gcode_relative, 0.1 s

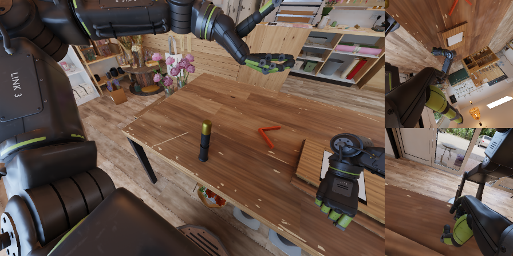R 403 -288 68, -3 -35 -94, -99 15 -2, 19, tips 17 23 107, 17 70 108, 6 44 74, -10 40 66, -21 39 59. L 458 48 497, 20 -90 38, 4 40 92, 96, tips 15 12 123, 21 -101 126, 4 -106 125, -12 -107 122, -28 -105 102. Base. Head 31 45. Camera 92 42 542, 60 37 -71, 52 -85 0

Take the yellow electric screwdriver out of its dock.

T2 G91 G1 X-3.0 Y2.2 Z1.4 A-0.2 B3.8 C0.6 S96.0
